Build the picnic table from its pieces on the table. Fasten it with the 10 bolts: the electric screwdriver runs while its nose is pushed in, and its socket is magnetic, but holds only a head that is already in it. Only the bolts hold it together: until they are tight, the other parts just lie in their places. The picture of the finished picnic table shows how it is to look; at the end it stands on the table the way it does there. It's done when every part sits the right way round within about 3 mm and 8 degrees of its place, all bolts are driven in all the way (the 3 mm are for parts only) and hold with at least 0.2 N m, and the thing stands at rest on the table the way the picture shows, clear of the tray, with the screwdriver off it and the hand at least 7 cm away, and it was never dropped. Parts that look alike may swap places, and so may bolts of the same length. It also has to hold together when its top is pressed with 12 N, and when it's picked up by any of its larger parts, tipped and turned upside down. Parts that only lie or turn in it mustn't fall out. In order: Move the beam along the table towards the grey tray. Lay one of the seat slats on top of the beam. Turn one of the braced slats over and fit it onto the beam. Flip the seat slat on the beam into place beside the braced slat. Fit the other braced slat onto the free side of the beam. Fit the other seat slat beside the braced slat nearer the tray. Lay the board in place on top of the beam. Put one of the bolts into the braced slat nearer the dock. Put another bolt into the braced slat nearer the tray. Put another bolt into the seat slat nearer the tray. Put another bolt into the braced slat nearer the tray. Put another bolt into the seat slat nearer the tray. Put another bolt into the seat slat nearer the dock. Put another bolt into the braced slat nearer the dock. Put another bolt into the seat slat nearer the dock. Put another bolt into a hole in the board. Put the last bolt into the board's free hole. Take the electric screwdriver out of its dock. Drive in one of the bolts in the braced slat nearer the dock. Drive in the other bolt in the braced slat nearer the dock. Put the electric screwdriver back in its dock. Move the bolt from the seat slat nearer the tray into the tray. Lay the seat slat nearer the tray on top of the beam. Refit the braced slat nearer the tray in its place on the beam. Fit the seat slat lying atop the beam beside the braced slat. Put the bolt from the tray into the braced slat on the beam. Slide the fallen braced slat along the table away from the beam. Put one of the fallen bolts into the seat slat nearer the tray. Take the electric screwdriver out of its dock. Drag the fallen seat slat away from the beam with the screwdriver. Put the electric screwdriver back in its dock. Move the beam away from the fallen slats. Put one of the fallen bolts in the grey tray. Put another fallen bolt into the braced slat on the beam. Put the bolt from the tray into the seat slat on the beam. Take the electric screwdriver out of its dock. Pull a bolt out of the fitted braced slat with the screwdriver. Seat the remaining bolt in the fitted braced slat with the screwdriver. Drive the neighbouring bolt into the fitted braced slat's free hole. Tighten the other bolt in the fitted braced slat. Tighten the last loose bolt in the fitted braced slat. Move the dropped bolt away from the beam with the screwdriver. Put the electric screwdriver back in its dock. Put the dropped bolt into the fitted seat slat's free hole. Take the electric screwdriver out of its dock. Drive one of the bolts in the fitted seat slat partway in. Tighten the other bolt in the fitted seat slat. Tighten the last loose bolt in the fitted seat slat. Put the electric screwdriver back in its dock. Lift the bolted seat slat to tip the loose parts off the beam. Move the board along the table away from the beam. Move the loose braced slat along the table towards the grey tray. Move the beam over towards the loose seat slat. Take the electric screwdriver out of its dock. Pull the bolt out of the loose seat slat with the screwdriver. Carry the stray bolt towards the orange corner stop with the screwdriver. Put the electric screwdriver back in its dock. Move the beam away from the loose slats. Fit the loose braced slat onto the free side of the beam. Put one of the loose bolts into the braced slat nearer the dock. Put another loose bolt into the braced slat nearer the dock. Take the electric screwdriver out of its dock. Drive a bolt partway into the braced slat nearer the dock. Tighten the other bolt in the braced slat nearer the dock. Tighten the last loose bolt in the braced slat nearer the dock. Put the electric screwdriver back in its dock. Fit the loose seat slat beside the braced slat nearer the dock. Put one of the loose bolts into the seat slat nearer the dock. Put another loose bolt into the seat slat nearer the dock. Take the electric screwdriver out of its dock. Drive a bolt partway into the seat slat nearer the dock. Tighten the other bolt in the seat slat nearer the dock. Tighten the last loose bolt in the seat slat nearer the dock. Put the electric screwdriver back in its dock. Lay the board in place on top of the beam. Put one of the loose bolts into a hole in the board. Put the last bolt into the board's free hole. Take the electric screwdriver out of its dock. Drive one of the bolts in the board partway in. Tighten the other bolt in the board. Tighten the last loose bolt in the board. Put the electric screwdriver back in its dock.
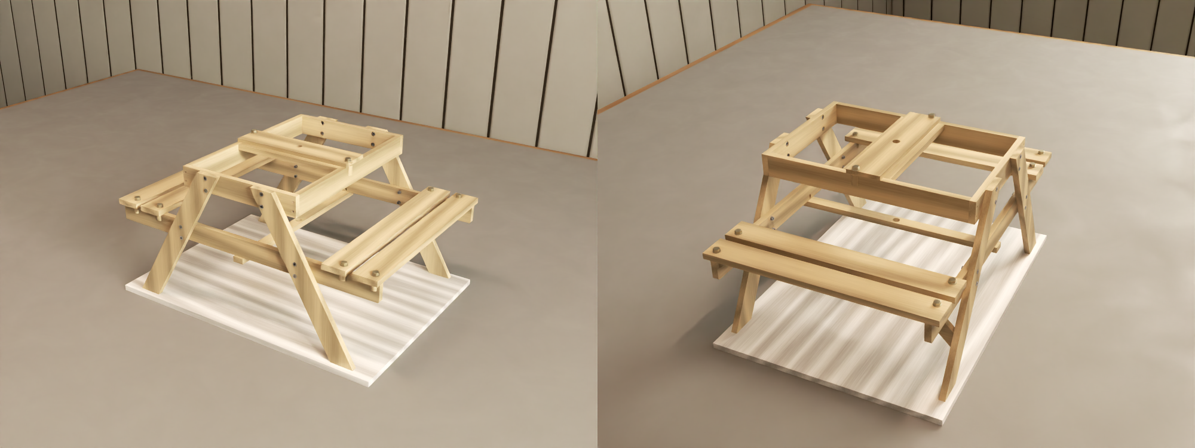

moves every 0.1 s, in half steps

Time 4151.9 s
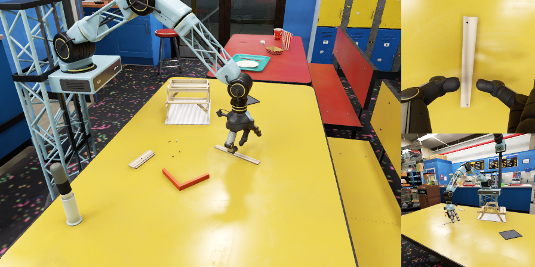C530 R536669527503600505561494579028t500473658i530625657m500524660r470624657e451524551

hold
hold
hold
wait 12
R500502500
R500512500
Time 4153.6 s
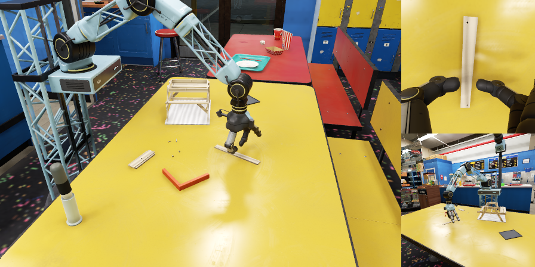C530 R536670527503600505561495579028t500473658i530625657m500524660r470624657e451525550

R501524498
R501534498500502500500
R501534498
R500524500
R500514500
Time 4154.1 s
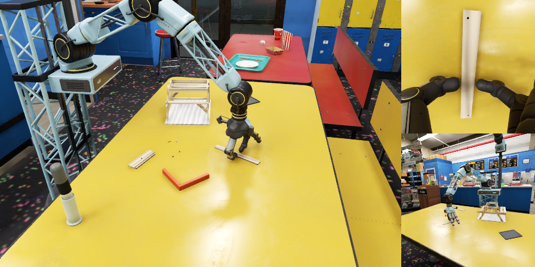C530 R536677527503600505562495578028t500473658i530625657m500524660r470624657e453530549

R500506500
hold
Rt500499500
Rt500503500m500496500
Rt500506500m500495500
Rt500504500
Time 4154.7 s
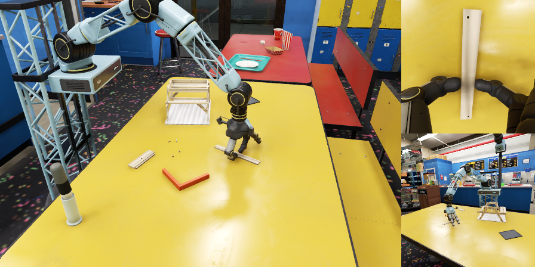C530 R536678527503600505562495578023t500475658i530625657m500522660r470624657e454530549

Rt500504500m500495500
Rt500503500m500495500
Rt500499500m500501500
Rt500500498i500498501m500497498r500499501
Rt500501498i500493506m500495497r500495505
Ri500493506r500493506
Rt500502499i500492506r500492506
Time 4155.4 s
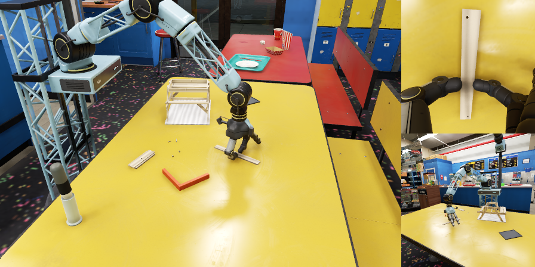C530 R536678527503600505562495578018t500477657i530620661m500518659r470621660e454530549

Ri500492506r500492506
Ri500492506r500492506
Ri500492505r500492505
Ri500492505r500492505
Ri500493504r500492505
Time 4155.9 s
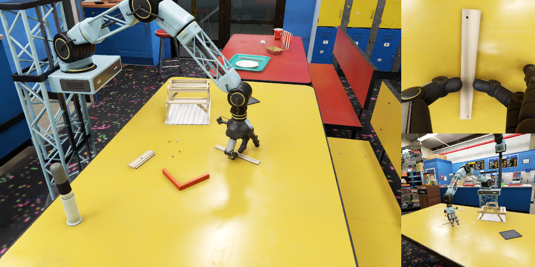C530 R537678527503600505562494578018t500477657i530609669m500518659r470609668e454530549

Rt500503499i500492504r500492505
Ri500493504r500492504
Ri500494504m500495499r500494503
Ri500495503r500494503
Rm500495498
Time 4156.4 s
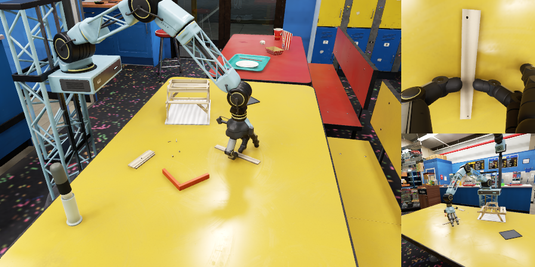C530 R537677527504600506562493578018t500477658i530605671m500518660r470605671e453530549

R498498499i500496502
R498492499497500501500i500496502
R500484504i500496502
R501474512500498500500
R501464528500496500500e495470522
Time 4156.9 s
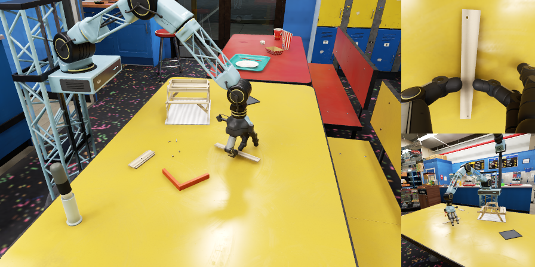C530 R536674528504600505562494579018t500477658i530600674m500518660r470600673e452527550

R500456543500494500500
R500454564502490501500
R499456574502488501500
R499458583502486501500
R497458591502486501500
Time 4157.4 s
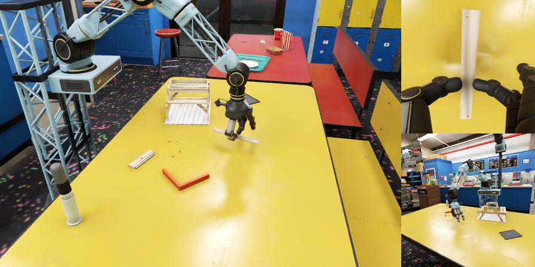C530 R536662545503600506554493584018t500477658i530600674m500518660r470600673e450516559

R491458588504486500500
R488458586504486500500
R482458584502486501500
R480458584502486501500
R477458585502484501500
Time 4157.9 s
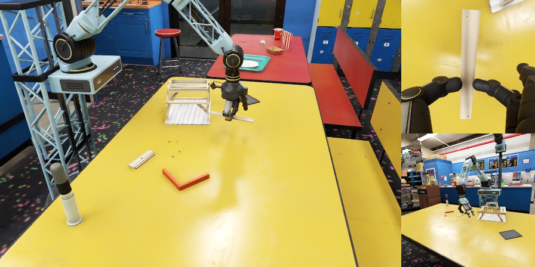C530 R532651569503600508542491590018t500477658i530600674m500518660r470600673e445504569

R474460583502484501500
R470462586502484501500
R466462584500484500500
R463464582499484502500
R458464582499482502500
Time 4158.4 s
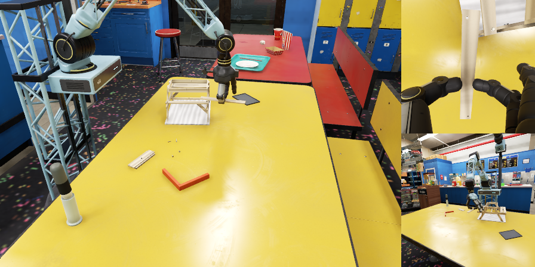C530 R524641591502600508528491596017t500477658i530600674m500518660r470600673e438493579

R458466579499482502500
R454464577500482500500
R451466574500482500500
R451470571499484502500t500503499
R457482559499486502500
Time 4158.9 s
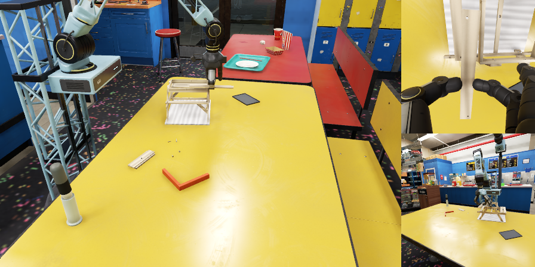C530 R511632612501600507511493599017t500477658i530600674m500518660r470600673e429482588

R465496545499488502500
R477510526499492502500
R489520512
R495522504m500495497
R499514502
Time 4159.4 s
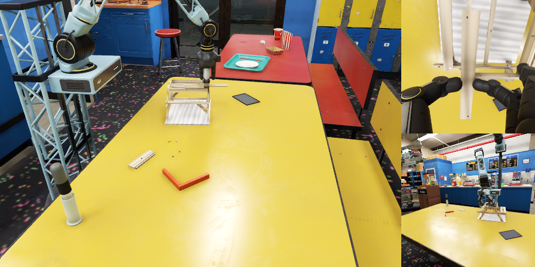C530 R505634619499600506505494600017t500477658i530600674m500518660r470600673e429482592

R500506500
R500502500
hold
Rm500495498
hold
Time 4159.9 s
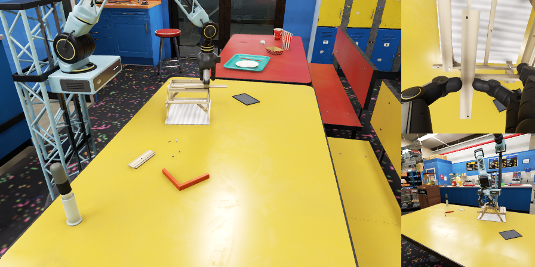C530 R505635619499600507505493600017t500477658i530600674m500518660r470600673e430482592

hold
hold
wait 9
R500502500
R502508501
R502510501499498497500
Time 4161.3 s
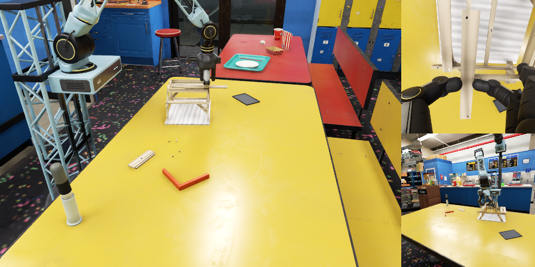C530 R506636619500600506505494600017t500477658i530600674m500518660r470600673e430483592

R499510502
R499506502
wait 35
Rt500502499m500496498
Rt500501499m500498499
Rt500499500m500501500
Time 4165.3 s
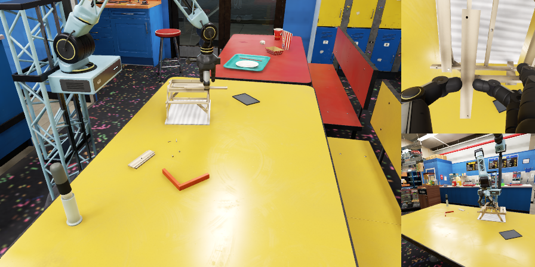C530 R506637619501600506505494600017t500477658i530600674m500518660r470600673e431483592

hold
hold
Rt500498500m500502500
Rt500497500m500503500
Rt500495500i500502499m500505500r500502499
Rt500497500i500513493m500505500r500513493
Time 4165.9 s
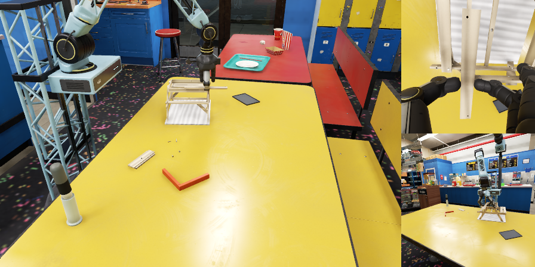C530 R506637619501600506505494600024t500474658i530600674m500521660r470600673e431483592

Ri500518489r500516490
Ri500516489r500516489
Ri500509493r500512490
Ri500508493r500509493
R500492500r500506495
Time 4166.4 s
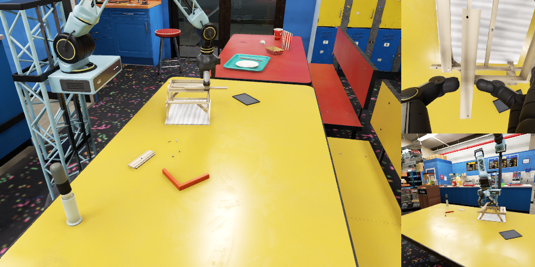C530 R506637619501600506505494600029t500472658i530620661m500525660r470621659e431483592

R501482498i500504496
R501468498
R500458500
R500462500
R500472500
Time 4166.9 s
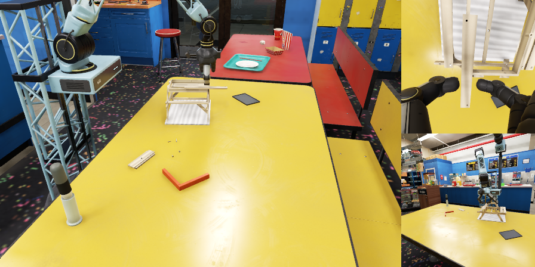C530 R506629619501600506504494600029t500472658i530624657m500525660r470624657e426479592

R501486498
R500494500
hold
hold
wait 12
Rt500495506i500497503m500505505r500497503
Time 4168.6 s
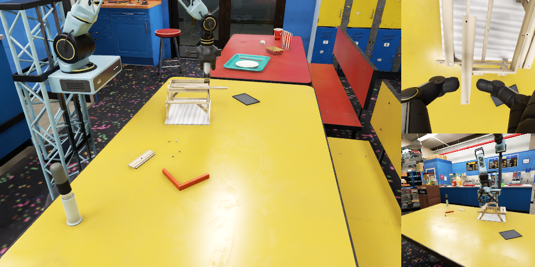C530 R506627619501600506505494600029t500472658i530624657m500525660r470624657e425479592

Rt500478517i500488510m500523516r500488510
Rt500458521i500476517m500547520r500476517
Rt500447514i500472517m500551513r500475516
Rt500458504i500477512m500542502r500479511
Rt500473497r500486506
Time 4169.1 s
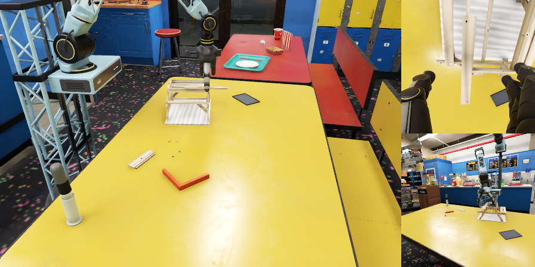C530 R506627619501600506505494600144t500417679i530594677m500584680r470596676e425479592

Rt500487496m500511498
Rm500504499
hold
hold
hold
Rt500499500
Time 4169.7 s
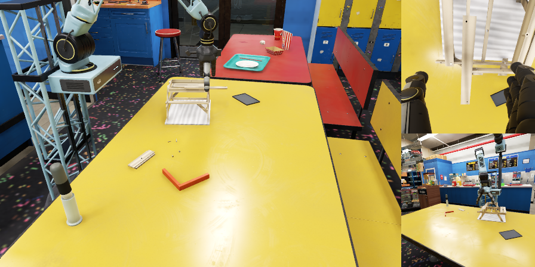C530 R506627619501600506505494600152t500408676i530591678m500591678r470591678e425479592

R498502499502500501500t500503500i500497500m500498500r500497500
R500504496509500500500t500506500i500494500m500494500r500494500
R503504490519500499500t500509500i500491500m500491500r500491500e501504464
R505506482532500499500t500510500i500490500m500490500r500490500e502512442
R507510479544500499500t500510500i500490500m500490500r500490500e504524416
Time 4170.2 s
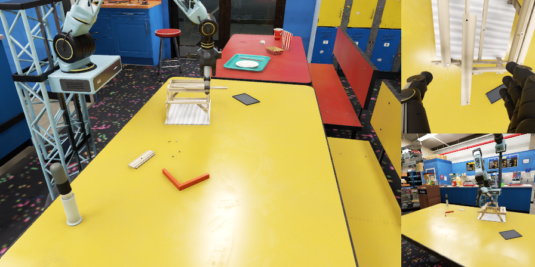C530 R506629617501597523504477597138t500418676i530579678m500579679r470579678e425480585

R510514473551500498500t500509500i500490500m500490500r500490500e509536398
R511514472556502498500t500507500i500489500m500490500r500490500e513548391
R509514475556502496500t500506500i500489500m500489500r500489500e517558391
R510516478555500495500t500506500i500489500m500489500r500489500e521566398
R509516482554500497500t500507500i500489500m500489500r500489500e526572409
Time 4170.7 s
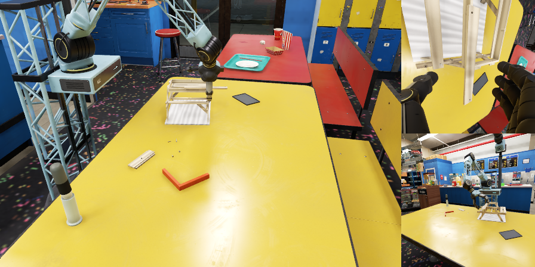C530 R509631613503578562504438578114t500428677i530565678m500565678r470564678e429492559

R509516482553500499500t500508500i500488500m500489500r500489500e527582415
R508516484553500499500t500508499i500488500m500489500r500488500
R508516489552500496500t500509499i500488500m500489500r500488500e519604401
R507514490552502496500t500510500i500489500m500489500r500488500
R508514493549502497500t500510500i500489500m500488500r500489500
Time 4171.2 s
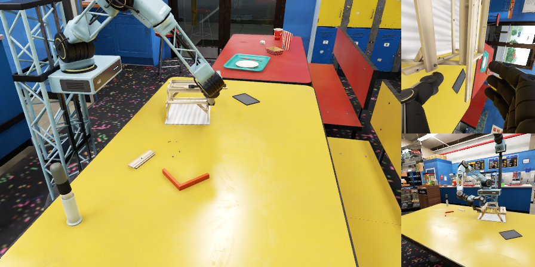C530 R511635610504538592502407538083t500440676i530546678m500547678r470545678e435517536

R508514493548500499500t500511500i500488500m500488500r500489500
R508516493547500498500t500510500i500488500m500488500r500488500
R507516495544500499500t500510500i500488500m500488500r500488500
R506512497535500498500t500511500i500488500m500488500r500488500
R503510499523500499500t500512500i500489500m500488500r500489500
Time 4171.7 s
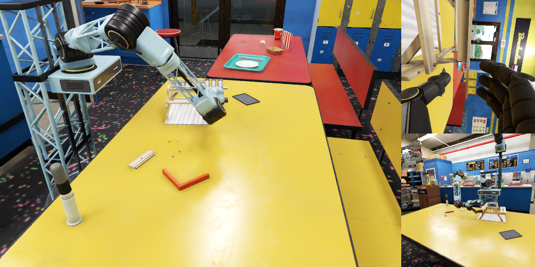C530 R513637608504505600501400505054t500453676i530530678m500531679r470530678e437546520

R501504503512500499500t500512500i500495500m500494500r500494500
R500500500t500512500i500496500m500495500r500496500
Rt500512500
Rt500512500
Rt500506498i500496499m500496499r500496499
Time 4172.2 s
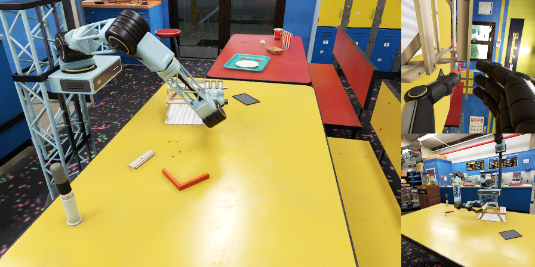C530 R514638608504500600500400500028t500471676i530523678m500522679r470523678e438551518

Rt500514495i500492497m500492497r500492497
Rt500501500i500501500m500501500r500501500
Rt500501502i500503501r500503501
Rt500497502
hold
hold
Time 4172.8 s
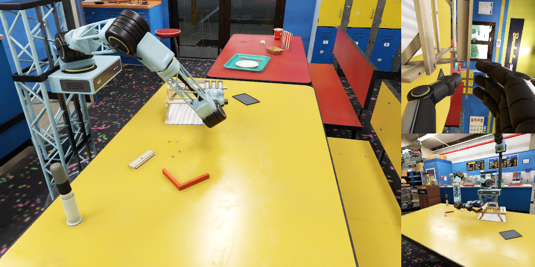C530 R514638608504500600500400500024t500475676i530522678m500523678r470522678e438551518

R501500507
R500500518500502500500e506496506
R499500527
R500500534
R501502532
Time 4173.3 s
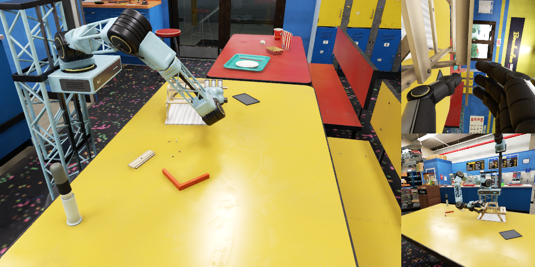C530 R514638615505499600500400499024t500475676i530522678m500523678r470522678e439550520

R501500523
R501500512
hold
hold
Rt500502500i500498500m500497500r500497500
Rt500504500i500495500m500494500r500495500
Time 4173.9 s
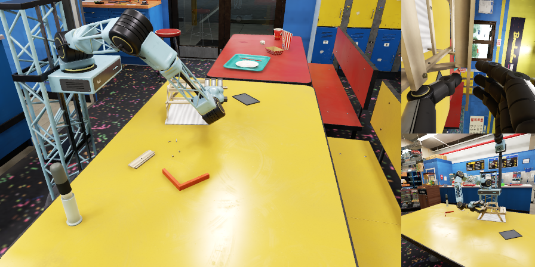C530 R514638617505500600500400500023t500476676i530522678m500521678r470521678e440550521

Rt500504500r500495500
Rt500504500i500495500m500494500r500495500
Rt500504500i500495500m500494500r500495500
Rt500504500i500495500m500494500r500495500
Rt500504500i500495500m500494500r500494500
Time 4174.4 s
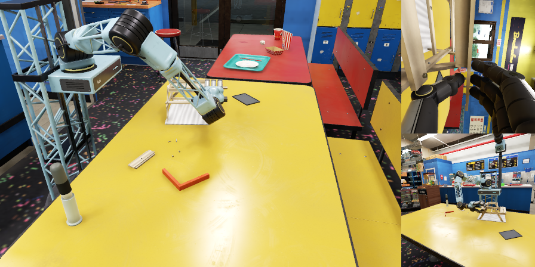C530 R514638617505500600500400500008t500481676i530514678m500513679r470514678e440550521

Rt500504501i500495500m500494500r500494500
Rt500504501i500495500m500495500r500494500
Rt500501500i500499500m500498499r500499500
R500500500t500503498i500498499m500497498r500499499
hold
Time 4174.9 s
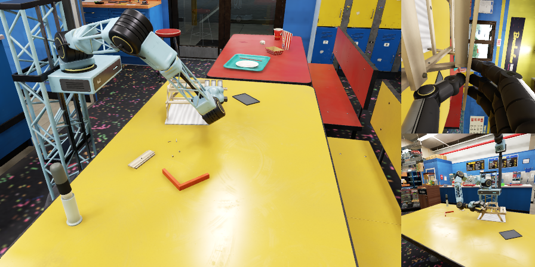C530 R514638617505500600501400500003t500484676i530512679m500510679r470509678e440550521

Rt500505498i500496498m500495498r500498499
hold
Ri500496499
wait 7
Rm500496499
hold
hold
hold
hold
R500498500
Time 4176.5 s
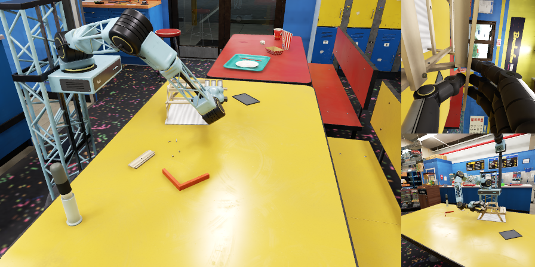C530 R514638617505500600501400500002t500484676i530511679m500510679r470509678e440550521

R499494497
R498488487
R496482473
R490478459i500498499
R480476448e474476486
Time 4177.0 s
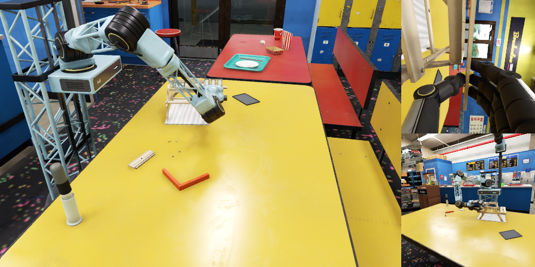C530 R513635613505500600500400500002t500484676i530510678m500509679r470509678e437547519

R466484441
R453498443503500499500
R445516450504500500500
R442530455504500500500e472516471
R443542463
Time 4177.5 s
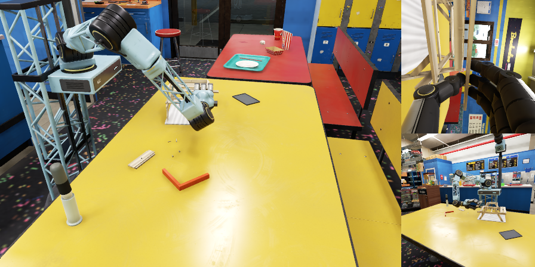C530 R500636597506498600500400498002t500484676i530510678m500509679r470509678e427546511

R447552472503500499500
R455552483504498500500
R466544495
R481532510
R491522520500500500500
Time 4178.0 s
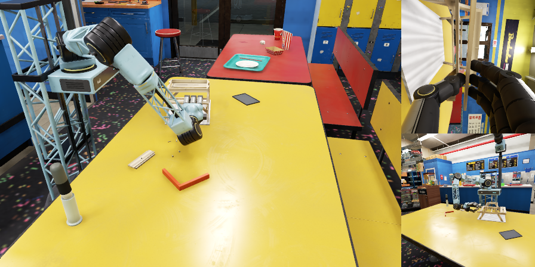C530 R490648594506495600500400495002t500484676i530510678m500509679r470509678e424555506

R498514521
R501508514
R501504507
R501502503
hold
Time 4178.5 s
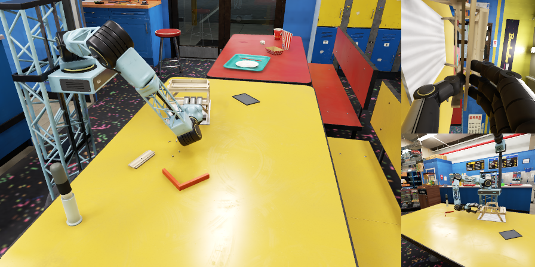C530 R490650597506495600500400495002t500484676i530510678m500509679r470509678e425557506

hold
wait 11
R500504500499500497500
R502508501e507504504
R502510501499500497500
R501510503499500497500
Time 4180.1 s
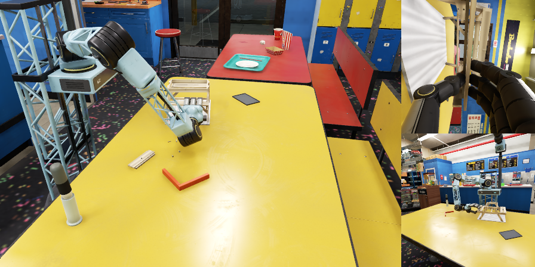C530 R490651597506496600498400496002t500484676i530510678m500509679r470509678e426558507

R499506502499500497500
hold
hold
hold
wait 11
R501498498
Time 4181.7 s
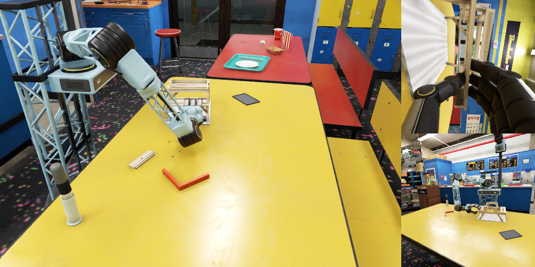C530 R490652597506496600497400496002t500484676i530510678m500509679r470509678e426558507

hold
R500500500500498500500
hold
hold
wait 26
Rt500503499i500499500m500497499
